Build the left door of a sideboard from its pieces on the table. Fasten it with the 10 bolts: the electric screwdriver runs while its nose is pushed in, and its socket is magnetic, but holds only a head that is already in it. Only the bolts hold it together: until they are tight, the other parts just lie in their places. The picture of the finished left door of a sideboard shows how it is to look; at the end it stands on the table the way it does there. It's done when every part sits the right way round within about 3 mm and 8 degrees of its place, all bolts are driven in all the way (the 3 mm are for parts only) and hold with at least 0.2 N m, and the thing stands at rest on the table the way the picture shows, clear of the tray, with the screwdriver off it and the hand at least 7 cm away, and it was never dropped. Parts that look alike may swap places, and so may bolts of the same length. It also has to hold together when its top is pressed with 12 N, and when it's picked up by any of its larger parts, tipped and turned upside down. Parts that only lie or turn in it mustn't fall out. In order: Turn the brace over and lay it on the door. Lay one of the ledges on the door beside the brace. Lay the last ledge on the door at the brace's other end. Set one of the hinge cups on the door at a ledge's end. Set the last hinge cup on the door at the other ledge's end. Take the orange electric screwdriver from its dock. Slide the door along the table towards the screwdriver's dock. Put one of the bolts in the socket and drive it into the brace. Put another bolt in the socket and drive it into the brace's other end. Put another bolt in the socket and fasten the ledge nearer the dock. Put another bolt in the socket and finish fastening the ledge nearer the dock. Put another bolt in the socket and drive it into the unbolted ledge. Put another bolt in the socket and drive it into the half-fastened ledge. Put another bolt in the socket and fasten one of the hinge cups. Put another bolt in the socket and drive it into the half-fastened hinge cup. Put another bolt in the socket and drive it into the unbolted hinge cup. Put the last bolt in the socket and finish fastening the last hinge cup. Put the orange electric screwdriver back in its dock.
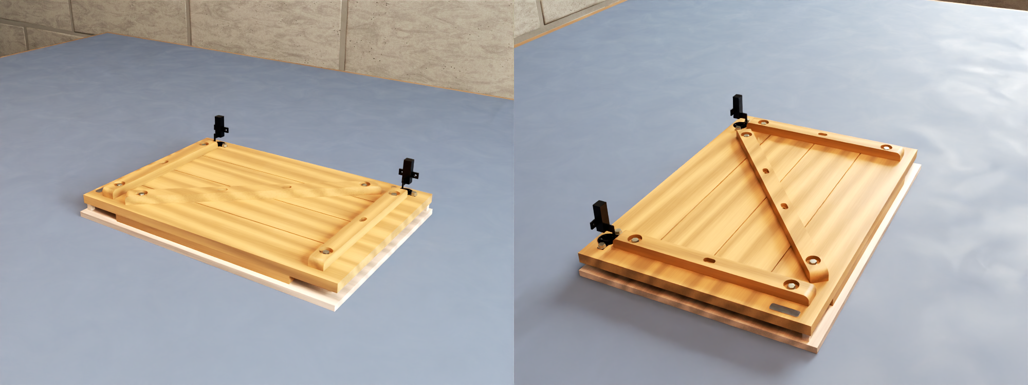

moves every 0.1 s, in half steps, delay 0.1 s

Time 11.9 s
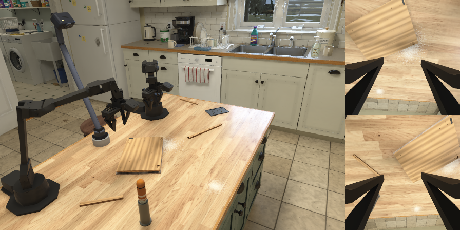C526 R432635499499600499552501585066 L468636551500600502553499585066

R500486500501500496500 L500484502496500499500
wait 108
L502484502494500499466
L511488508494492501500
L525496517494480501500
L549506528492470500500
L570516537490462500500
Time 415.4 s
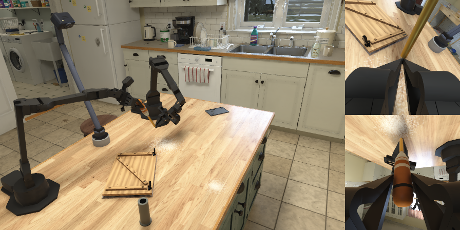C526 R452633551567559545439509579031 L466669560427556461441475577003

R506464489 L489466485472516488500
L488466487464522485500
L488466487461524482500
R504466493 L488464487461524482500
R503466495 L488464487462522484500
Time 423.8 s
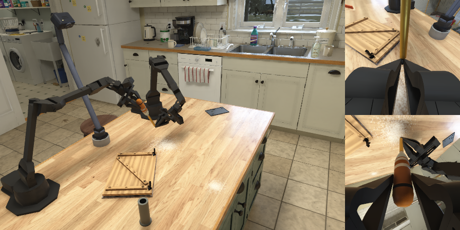C526 R453632550578563499525471592031 L466668559427556461456505590003

R500460492489460485500
R500462492489460485500
R499462494489458483500
R499462494489458483500
R500462492489458483500
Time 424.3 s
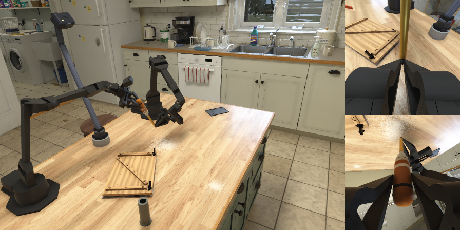C526 R452632551579559516494483598031 L466668559427556461456506590003

R500462492489460485500
R500462492491460486500
R500462492491460486500
R498462491491460486500
R498462491491460486500
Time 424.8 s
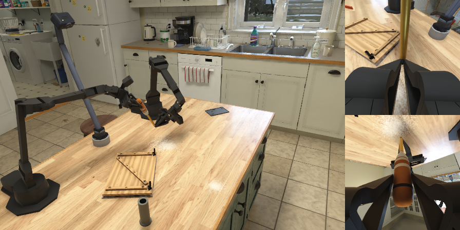C526 R452632551575558532463497593031 L466668559427556461456506590003

R498462491491460486500
R498462489493464486500
R500460490496472489500
R500458490500482490500
hold
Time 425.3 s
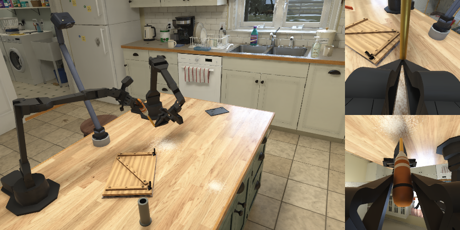C526 R452633551568559545441508580031 L466668559427556461456506590002

R502458490
hold
hold
hold
hold
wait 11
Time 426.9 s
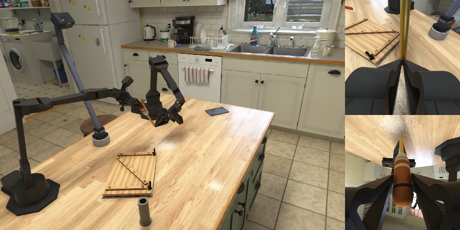C526 R452633551567559546440507579031 L466667559427556461456506590002

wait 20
L495468493490502498513
L497470493492500498500
L499472494
L501474494493500496500
L504482499495500497500
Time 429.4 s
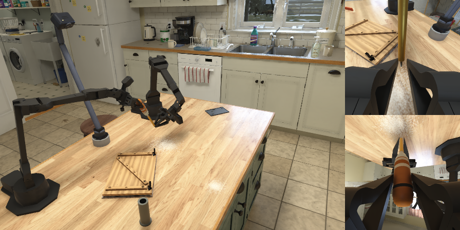C526 R452633551567559545440507580031 L465667559427555461457506590015

L509496504498500500500
L516506509500500500500
L523510515
L525512517
L522508515
L514502511
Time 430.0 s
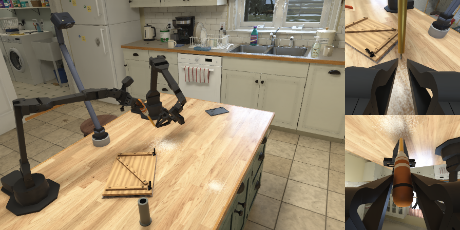C526 R452633551567559545440507580031 L469669561427556461457506590015

hold
hold
hold
hold
hold
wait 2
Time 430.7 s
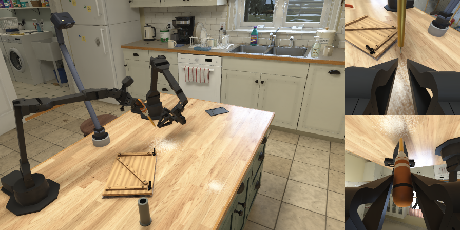C526 R452633551567559545440507580031 L470670562427556461456506590015

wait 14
L502496500
hold
hold
hold
hold
hold
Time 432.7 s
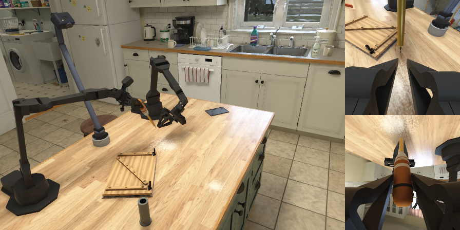C526 R452633551567559545440507580031 L470670562427556461457506590015

hold
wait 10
R499458496 L502494500498500500500
R493454484505506495500 L511488506495498493500
R484448470505512497500 L521478517495498487497
R471446453502516500500 L541476537494496478500
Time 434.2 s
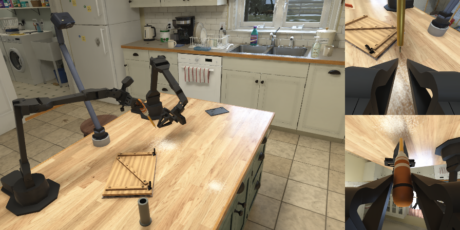C526 R452633550567559544441507580031 L470671563427556461457505590015

R459444441500516500500 L562476557493494472497
R456450414500518502500 L580486578494494468500
R462458386499524506500 L594494591497492467500
R466464367498528508500 L599498598501494467500
R465466360498530508500 L598502600502494468500
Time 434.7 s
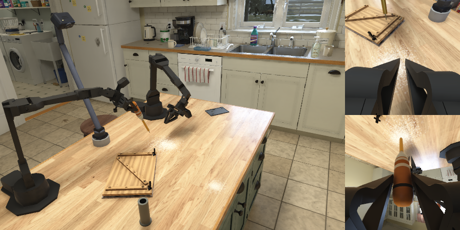C526 R445632536568566533452505587031 L484670576439568459456514589009

R458466365496528507500 L596502601504496468500
R451466372496526507500 L595502603504496470503
R450470374498526510500 L595504603506496471503
R454474376502528511500 L596506601508496469497
R455480379504528511500 L599500598509496467500
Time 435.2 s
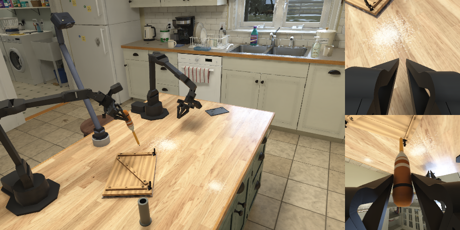C526 R438632509565574517469505595031 L504674597455580461456518588009

R455482383502524511500 L604490593507496465500
R454484385500522512500 L610494592509496467500
R456486385500524512500 L617504595512498470500
R456494385500524510500 L615512597514498472500
R456504387500524510500 L613516596515498475500
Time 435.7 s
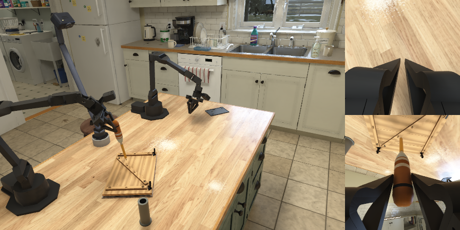C526 R430633485557582505486504599031 L523676617472590468458519589008

R460514394500524508500 L611510596515498475500
R464522407502522509500 L611508598517498475500
R475526434503516505500 L608510602517498477500
R484524458502510500500 L604514603519498477500
R490518480 L606516603520498480500
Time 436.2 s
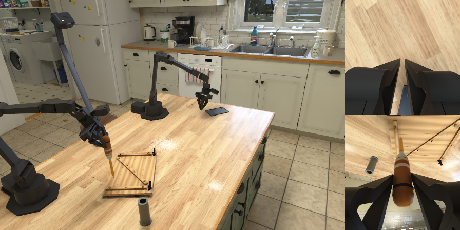C526 R423640466549587497501503600031 L543681637485597479460514590008

R492512490 L608516602520500480500
R493504494 L603516594520500482500
R495498495 L593518586520502482500
R496492497 L574522566518502483500
R498488498 L556526546515504487500
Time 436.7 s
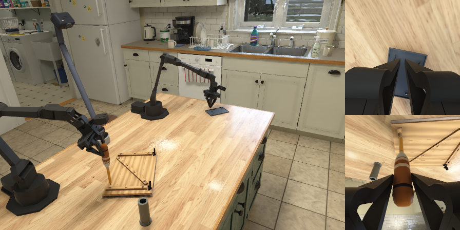C526 R422646464548588497502503600031 L561686656495600493460505592008

R500486500 L535526530512502490500
L518522520509498494500
L512512513
hold
hold
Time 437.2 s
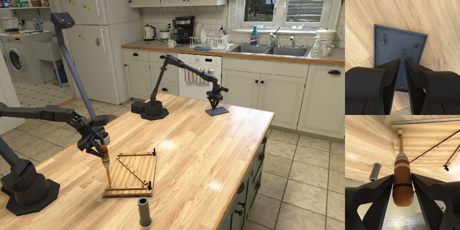C526 R421647464548588497502503600031 L566692661499600500461500592008

hold
hold
hold
hold
hold
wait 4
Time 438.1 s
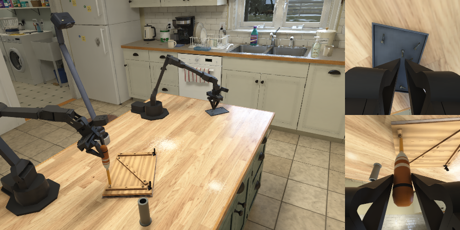C526 R421647464548588497502503600031 L566692662499600500461500592008

hold
hold
hold
hold
hold
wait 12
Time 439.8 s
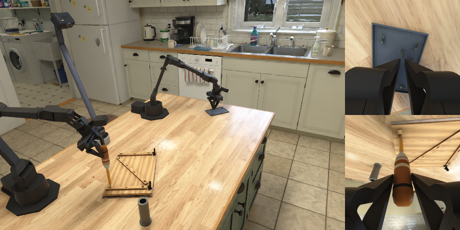C526 R421647464548588497502503600031 L566692662499600500461500592008

hold
R500482498 L502498500500496498500
R496486497 L499502496498492498500
R495488497 L495508493498488498500
R493488494 L494510491498486500500
R495488495 L496510491500486500500
R497486495 L498510491
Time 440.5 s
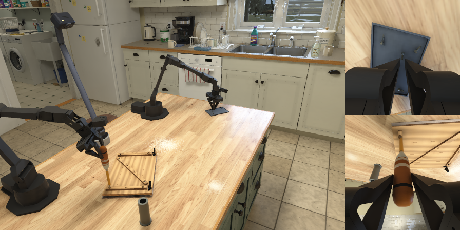C526 R420648463548588497502503600031 L565694661499600499454500589008

R499486496 L501508494500496498500
R498486498 L503506496
R500488498 L502506498
R500488500 L502506498
R502490500 L502504498500500498497
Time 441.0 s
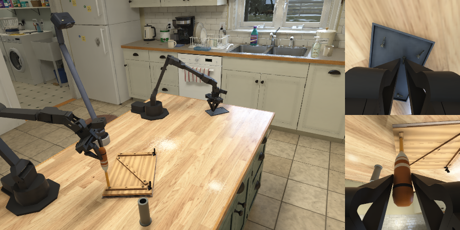C526 R420649463548587497502503600031 L564697660499600499452500588008

R502490500
R502490500
R502494500
R502496500
R502500500
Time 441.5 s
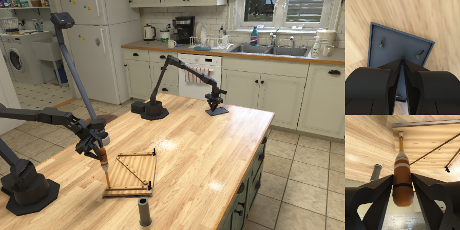C526 R420649463550587497502503600031 L564697661499600500452500587002

R502502500
R502504500
R500504500
R500504500
R498506502
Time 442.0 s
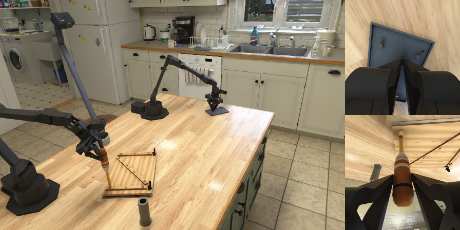C526 R420650463551586497502503600031 L564697661499600500452500587003

hold
hold
hold
hold
hold
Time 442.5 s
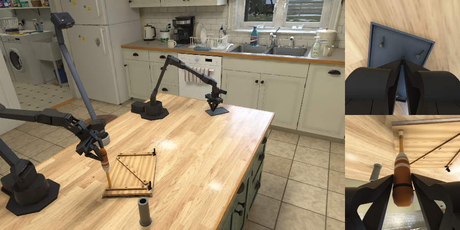C526 R420650463551586497502503600031 L564697661499600500452500587003

hold
hold
hold
hold
hold
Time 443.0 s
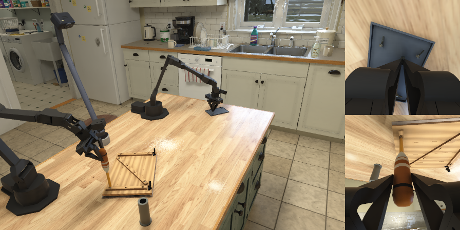C526 R420650463551586497502503600031 L564697661499600500452500587003

R500494500500500498500
R502474500501500494500
R504462501
R504458501502502498500
R507456504502502500500
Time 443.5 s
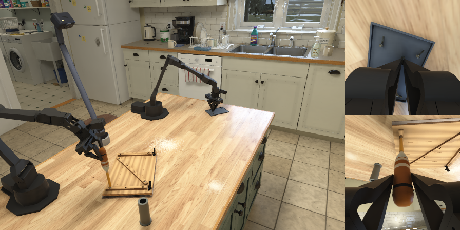C526 R420649463551586497501503600031 L564697661499600500452500587003

R515452507
R518454510
R518460512
R513472509
R507486504
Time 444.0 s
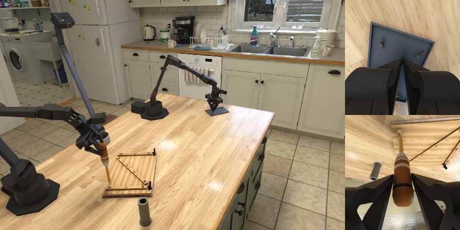C526 R421644464549587497502502600031 L564697661499600500452500587003

R502496498
R501498496
R501500496
R501496496
hold
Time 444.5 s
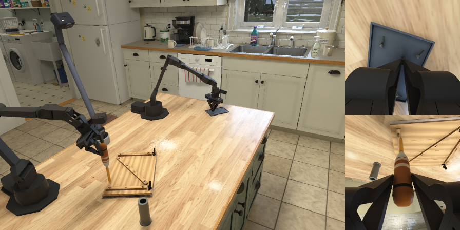C526 R421645464549587497502502600031 L564697661499600500452500587003

R500490498
hold
R500488498
hold
hold
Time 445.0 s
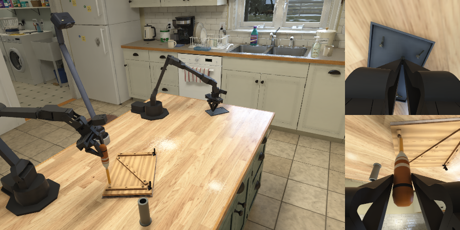C526 R421646464549587497502502600031 L564697661499600500452500587003

R502484498
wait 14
R501486496
R499490494
R498492491
R496492491
R497490493
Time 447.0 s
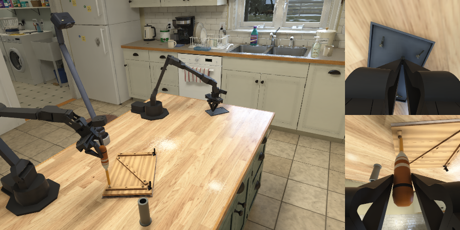C526 R420648463548588497502502600031 L564697661499600500452500587003

R499488494
R500488498
R502488498
R502488500
R502488498
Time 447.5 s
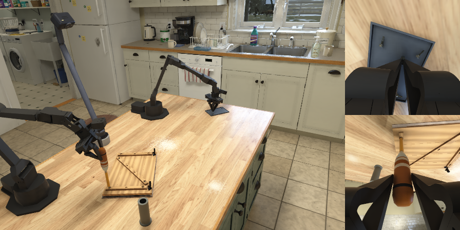C526 R420649463548587497502502600031 L564697661499600500452500587003

R502490498
R502490498
R503494496
R503496496
R503500496
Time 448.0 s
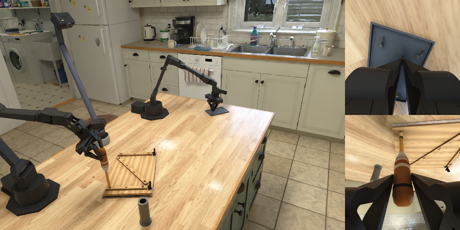C526 R420649463550587497502502600031 L564697661499600500452500587003

R502502498
hold
R500502500
R500504500
R500506500
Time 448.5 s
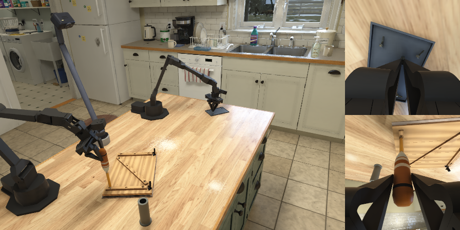C526 R420650462551586497502502600031 L564697661499600500452500587003

hold
hold
hold
hold
hold
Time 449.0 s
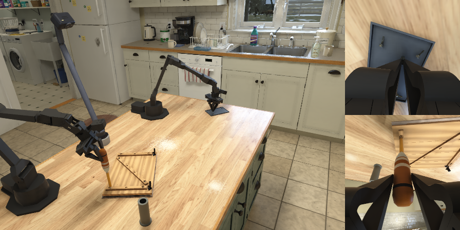C526 R420650462551586497502502600031 L564697661499600500452500587003

hold
hold
R500496498500500498500
R505476497499500494500
R507460497
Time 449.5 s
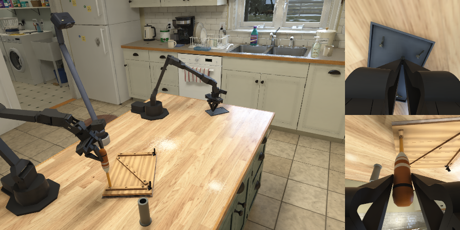C526 R420650463551586497502502600031 L564697661499600500452500587003

R509456498501502496500
R508456502500502500500
R513454507
R516456511
R518460514
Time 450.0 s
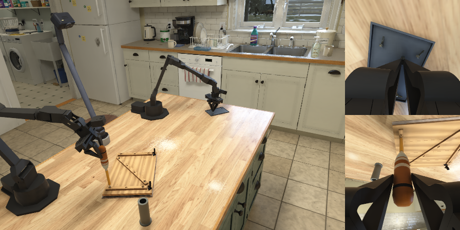C526 R421645463549587497503502600031 L564697661499600500452500587003

hold
R510484502
R505496497
R501498494
R499500494
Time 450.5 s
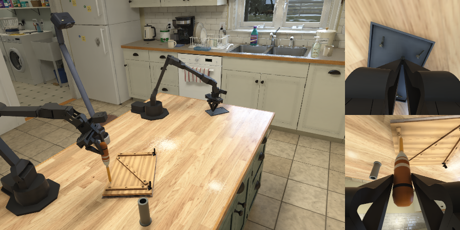C526 R422644464549587497502502600031 L564697661499600500452500587003

R499496496
R498492498
R500490498
R500488498
hold
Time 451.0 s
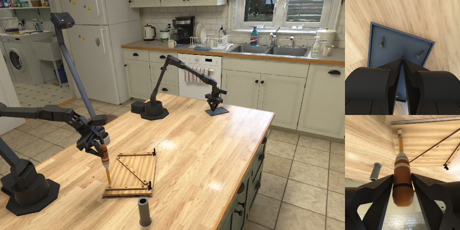C526 R421646464549587497503502600031 L564697661499600500452500587003

hold
hold
hold
hold
hold
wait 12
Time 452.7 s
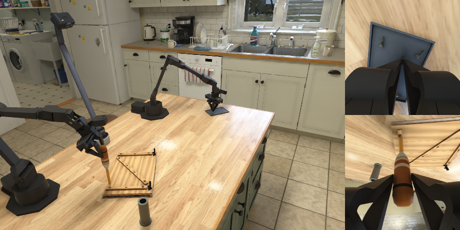C526 R421646463549587497503502600031 L564697661499600500452500587003

hold
hold
hold
hold
hold
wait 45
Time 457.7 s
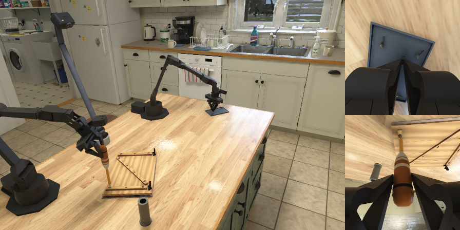C526 R421647463549587497503502600031 L564697661499600500452500587003

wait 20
R502484498
R500488498
R498490498
R497492495
R499490496
R499490496
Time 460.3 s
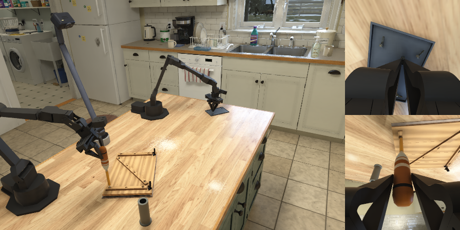C526 R420648463548587497502502600031 L564697661499600500452500587003

R500488498
R500488500
R500488502
R499488504
hold
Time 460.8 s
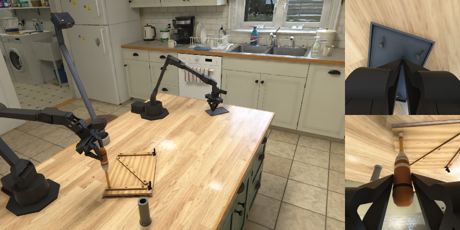C526 R420649463549587497503502600031 L564697661499600500452500587003

R502490502
R504492503
R504492503
R504494501
R504496501
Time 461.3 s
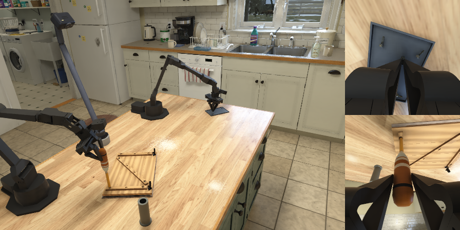C526 R420650463549587497503502600031 L564697661499600500452500587003

R504496501
R504496501
R504496501
R504496501
hold
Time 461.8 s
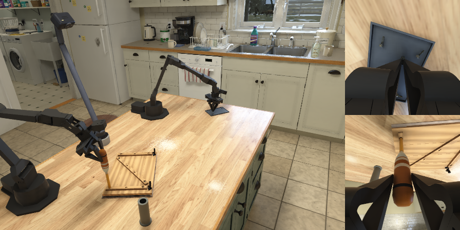C526 R420651463550587497502502600031 L564697661499600500452500587003

R504494501
hold
hold
hold
hold
hold
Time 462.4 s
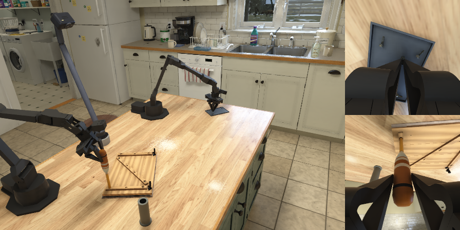C526 R420651463550587497502502600031 L564697661499600500452500587003

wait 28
R504494501500500498500
R504496501
R502500500500500502500
R500506500501500504500
R500510500
R496512501501500506500
